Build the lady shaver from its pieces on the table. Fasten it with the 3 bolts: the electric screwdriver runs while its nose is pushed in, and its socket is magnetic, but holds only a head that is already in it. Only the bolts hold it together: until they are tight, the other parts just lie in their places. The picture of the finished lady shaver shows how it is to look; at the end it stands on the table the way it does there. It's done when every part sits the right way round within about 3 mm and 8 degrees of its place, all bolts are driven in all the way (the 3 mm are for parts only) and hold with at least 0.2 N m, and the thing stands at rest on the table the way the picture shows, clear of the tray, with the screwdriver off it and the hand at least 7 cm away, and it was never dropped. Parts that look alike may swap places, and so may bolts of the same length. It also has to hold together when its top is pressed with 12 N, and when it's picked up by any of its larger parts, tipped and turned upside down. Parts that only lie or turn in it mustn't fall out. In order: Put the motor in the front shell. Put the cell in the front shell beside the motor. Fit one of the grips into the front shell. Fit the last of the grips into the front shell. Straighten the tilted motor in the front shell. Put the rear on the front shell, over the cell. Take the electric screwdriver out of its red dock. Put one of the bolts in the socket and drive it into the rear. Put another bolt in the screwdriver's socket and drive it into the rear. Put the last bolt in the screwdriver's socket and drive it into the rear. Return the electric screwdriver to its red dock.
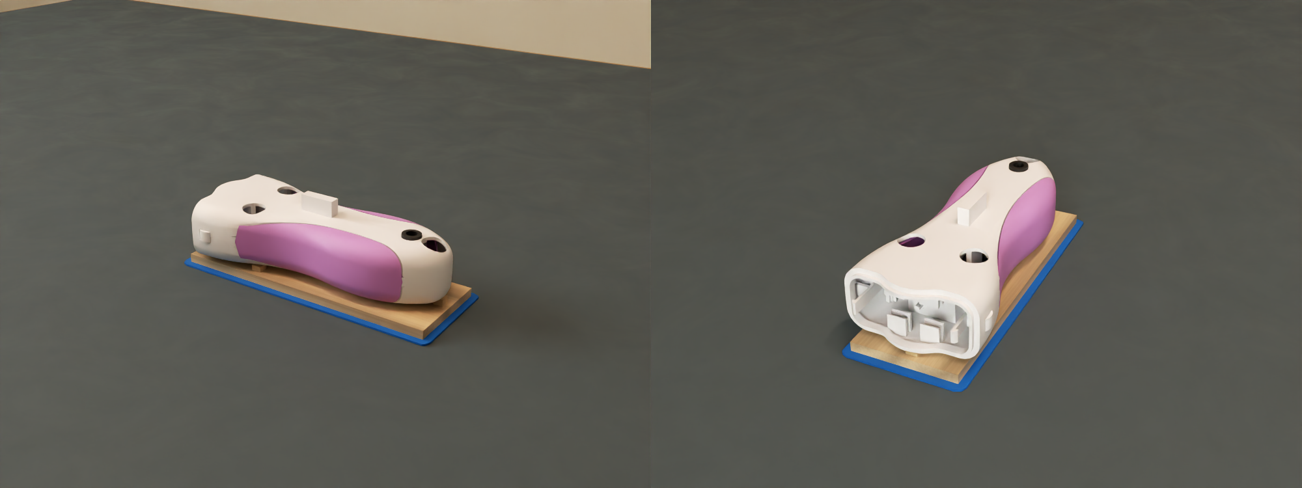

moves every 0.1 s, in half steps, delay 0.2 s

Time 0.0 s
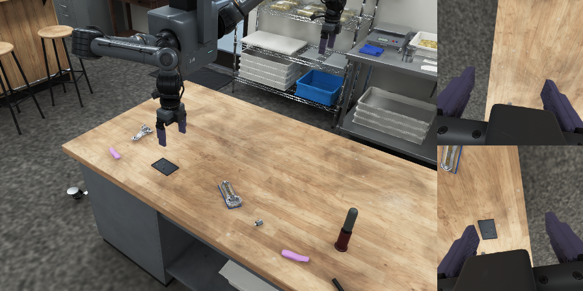C535 R461677512499600500442499419094e392598534 L627645654500600499442499418094e573575706

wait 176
R500494500 L500494500
R500482500e500482500 L500482500e500482500
R500468500e500466500 L500468500e502466501
R501456498e501454498 L501456498e502454501
R500448500e500448500 L500448500e502446501
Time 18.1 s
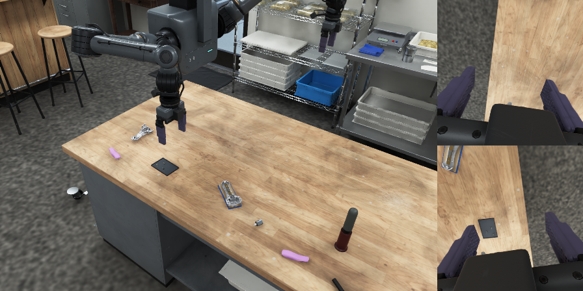C535 R461674512499600500442499419094e392597534 L627642654500600499442499418094e573573706

R500442500e498440499 L500442500e502438501
R500440500e500438497 L500440500e503434502
R500442500e499440494 L500442500e508434503
R500448500e499444492 L500448500e511438505
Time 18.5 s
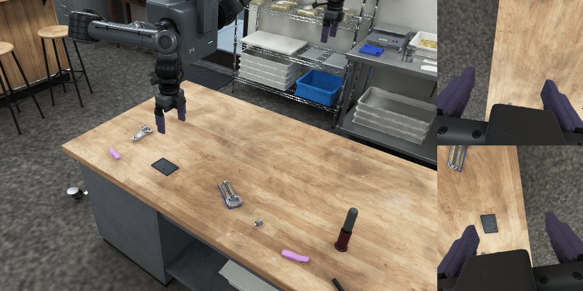C535 R462662512499600500442499419094e392585535 L627630654501600499442499418094e572562705

R500458500e497454490 L500458500e514446508
R500472500e495468489 L501472498e514458508
L501488498e513474507
L500498500
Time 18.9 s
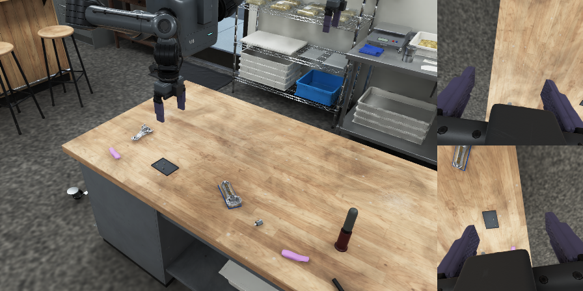C535 R462651511499600500442499419094e393574535 L627619654501600499442499418094e572551705

hold
hold
R500496500
hold
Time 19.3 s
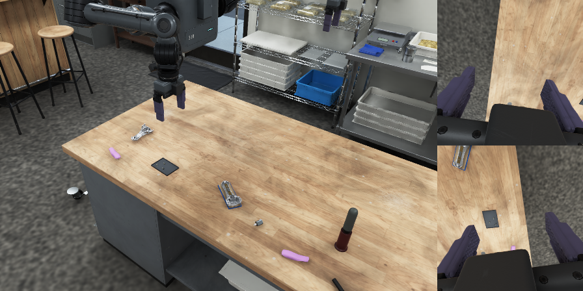C535 R461651512499600500442499419094e392571534 L627619654500600499442499418094e573548706

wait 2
B500500499
B503498490
B508496473
B514493456
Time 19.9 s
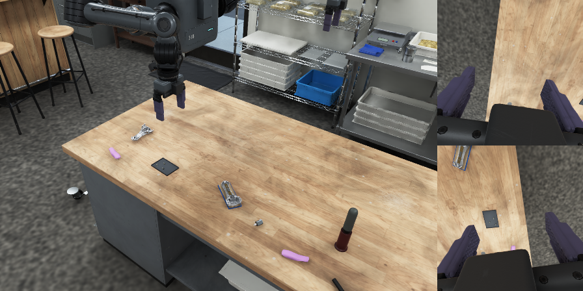C535 R461650512499600500442499419094e392571534 L627618654500600499442499419094e573548706

R500498497 B517491445
B518490441
B517491444
B514493454
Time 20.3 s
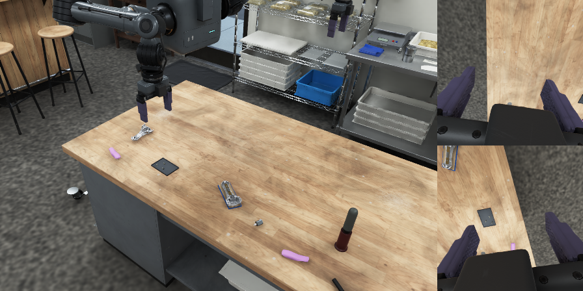C535 R447650507499600500432499426094e380571538 L628618629500600499433499426094e581548687

B510496470
B504498486
B504499488
B509498475
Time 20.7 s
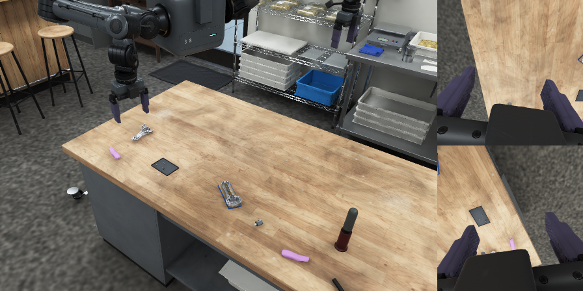C535 R428650505499600500422499437094e367571545 L625618599500600499423500436094e587548663

B515497457
B520496445
B522495441
B520496444
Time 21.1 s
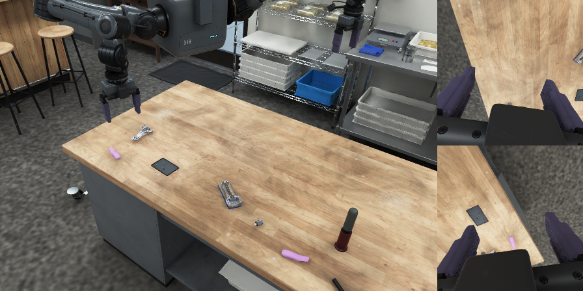C535 R419650505499600500418499443094e362571549 L623618583500600499418499443094e590548650

L500500500 B516497454
B510498471
B504499487
B504500488
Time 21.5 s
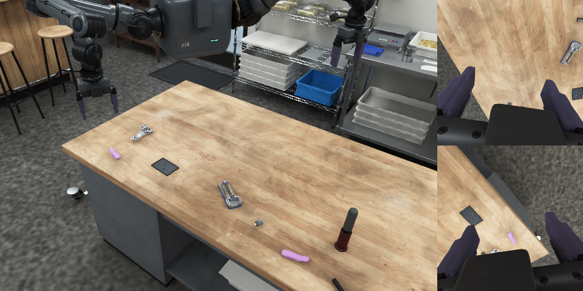C535 R400650507499600500409499458094e351571561 L614618550500600499410500457094e592548621

B510501473
B516501456
B520501444
B521501441
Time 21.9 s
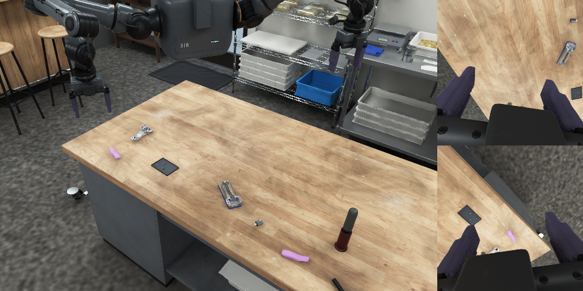C535 R394651509499600501407499463094e348571565 L611619539500600499407500463094e593548612

B519501447
B515501460
B508500476
B504500489
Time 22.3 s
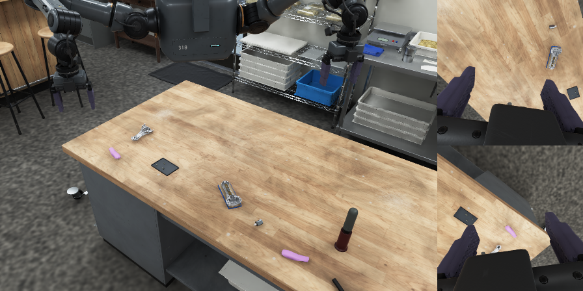C535 R378650516499600500402499480094e342571580 L596618509500600499402500479094e591548583

B505502484
B510504468
B516505451
B520506442
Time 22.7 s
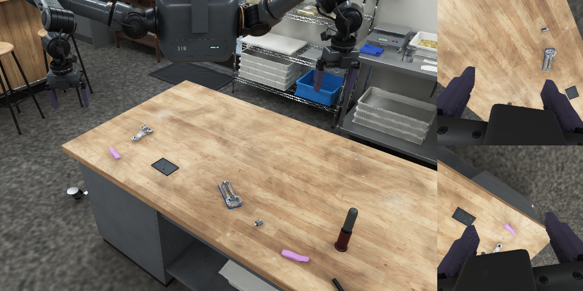C535 R372650519499600501401499486094e341571585 L590619499500600499401500485094e590548573

B520506440
B518506447
B513505460
B507503476
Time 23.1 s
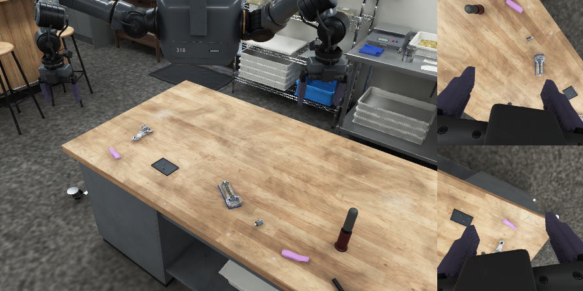C535 R360650531499600501400499502094e340571601 L572618474500600499400500502094e584548548

B503501489
B505503485
B510507468
B515510451
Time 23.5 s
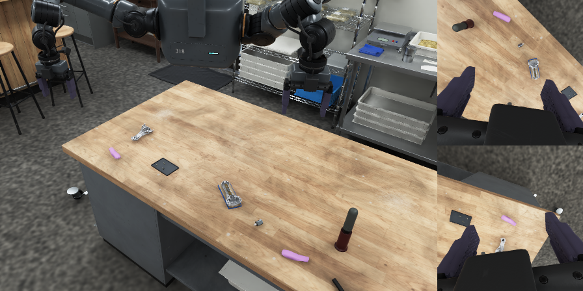C535 R355650537500600501401499511094e341571609 L561618463500600500401500510094e579548535

B517511442
B517511442
B516510448
B512507461
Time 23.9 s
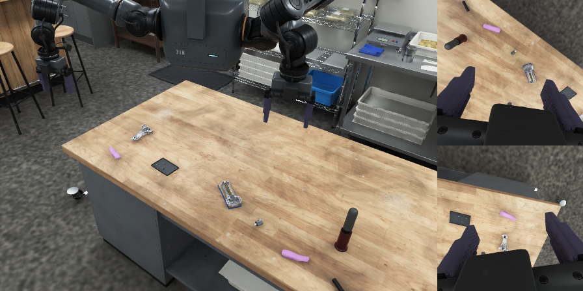C535 R350650549500600501403499524094e345571622 L544618448499600499403499524094e572548517

B507504478
B503502489
B503505483
B507509466
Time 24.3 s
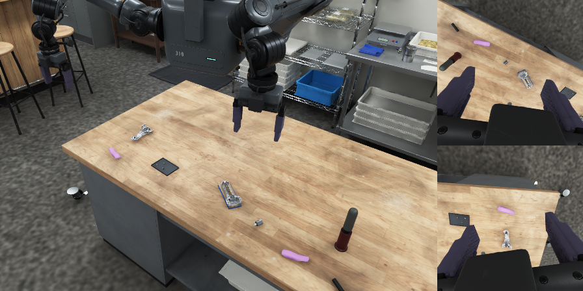C535 R346650560500600501407499536094e351571633 L526618435499600500406500535094e562548501

B512513449
B515515441
B515515442
B512514450
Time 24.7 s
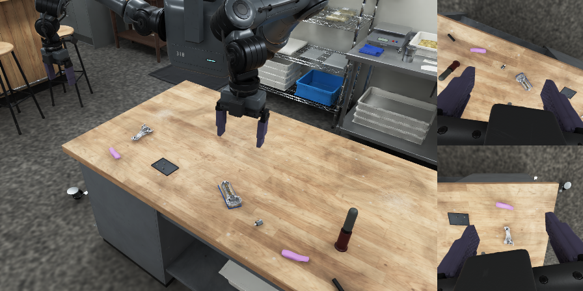C535 R346650570500600501411499545094e357571642 L513618428499600500410499544094e555548490

B508510464
B504505482
hold
hold
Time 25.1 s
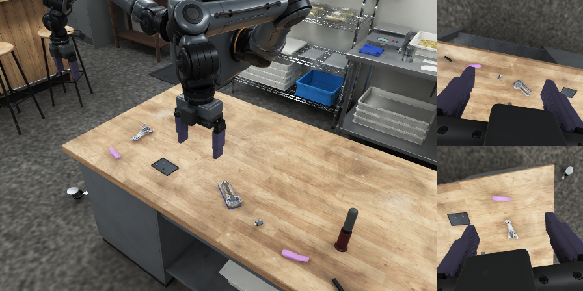C535 R347650584500600501419500558094e369571654 L490618419499600500418500558094e541548474

hold
hold
hold
hold
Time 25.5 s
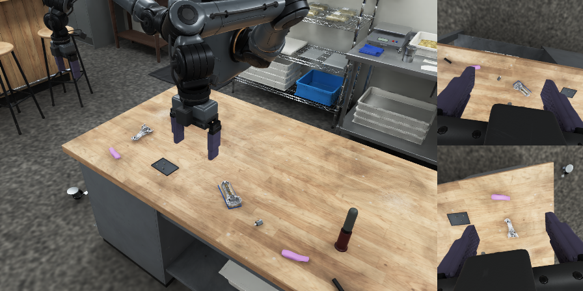C535 R347650585500600501419499559094e370571654 L489618419499600500419499558094e541548473

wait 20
L499502502502502501472
L488516506508510506500e501504496
L475532514517520514500
L463552525526530521500
L456566535533538529500
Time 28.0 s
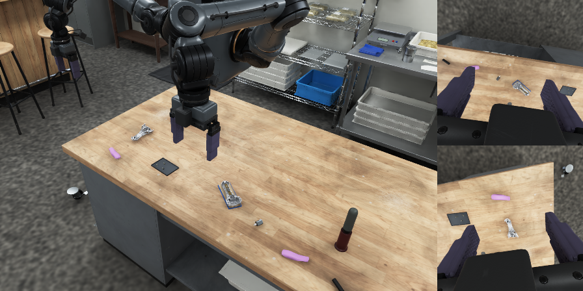C535 R347650585500600501419499559094e370571654 L488620420497600502421496561094e541549472

L451574541534540534500
L453580542533540536500
L460584543531538539500
L466584544530532544500
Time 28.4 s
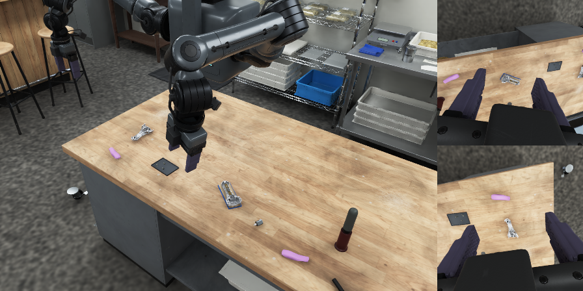C535 R347650585500600501419499559094e370571654 L478634427481594528443466575066e541559466

L475580546526526546500e534594470
L481576548523522546500
L487572552520516544500
L492568556517510544500
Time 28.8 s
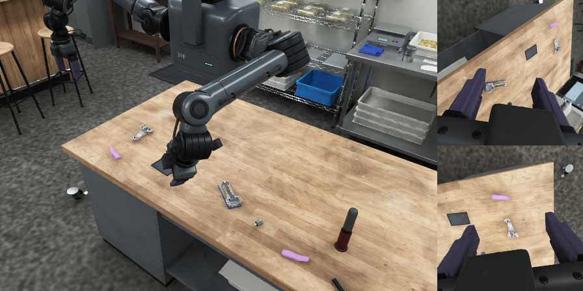C535 R347650585500600501419499559094e370571654 L470652437465576554478437575066e544576458

L501570557515504545500
L506570556511498543500
L513568554506492539500
L519566553504488535500
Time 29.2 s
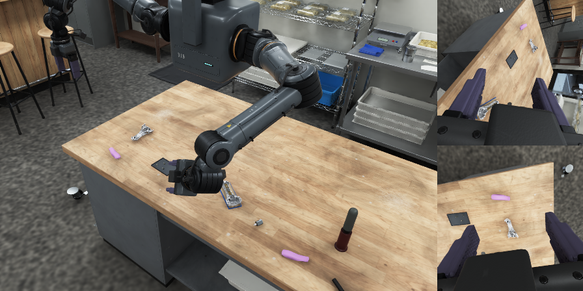C535 R347650585500600501419499559094e370571654 L468668449449553567509425566066e556596457

L526566553499482532500
L533566553496480526500
L546566550493478520500
L552564544490476517500e564514541
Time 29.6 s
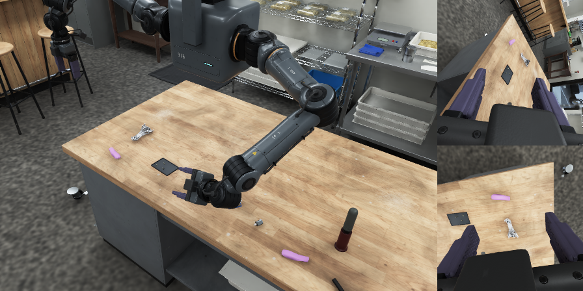C535 R347650585500600501419499559094e370571654 L472682461432535564524428565066e573612463

L557564544487476511500
L561564539484476506500
L568562536480478500500
L575560536477482494500
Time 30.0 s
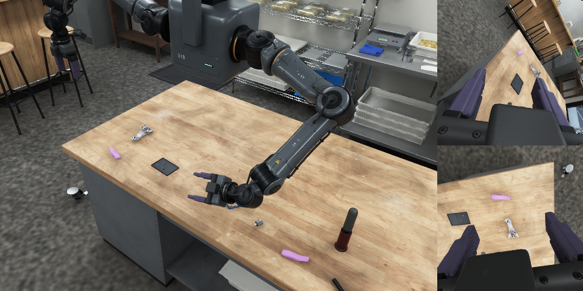C535 R347650585500600501419500559094e370572654 L483697471418530549521436574066e587616472

L576558532475486487500
L577558530473492483500
L580556525469500478500
L583556522467506471500
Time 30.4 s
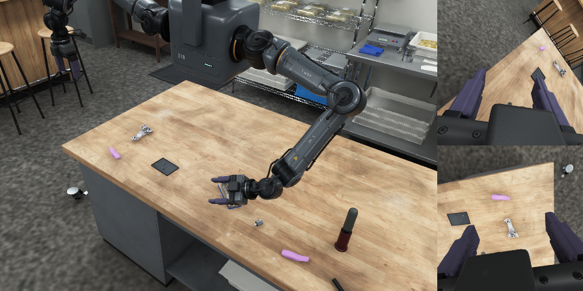C535 R347650585500600501419499559094e370572654 L499711479414540531507449586066e596614480

L583558518461516465500
L582556517461526462500
L573550515462534460500
L565544512464540462500
